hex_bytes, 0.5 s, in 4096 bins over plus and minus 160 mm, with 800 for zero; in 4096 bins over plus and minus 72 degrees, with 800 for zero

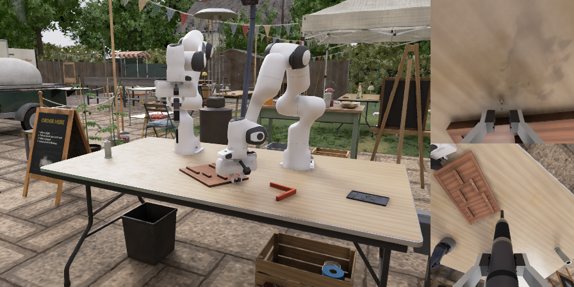R -191 155 1618, 0 100 0, -99 0 -12, 30. L 100 487 1448, 0 100 0, -91 0 -41, 18. Camera 511, 0 21 98, 100 0 0

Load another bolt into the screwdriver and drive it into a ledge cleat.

800800800800800800FFF804801843800800800C66
